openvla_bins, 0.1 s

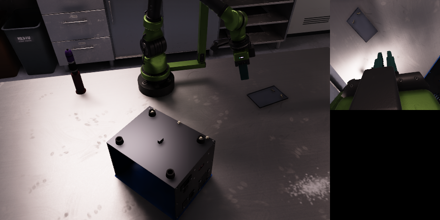R 295 -132 1044, 30 72 63, -13 68 -72, 14. Camera 1587, -4 -72 -69

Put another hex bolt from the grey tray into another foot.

133 127 135 127 110 115 38
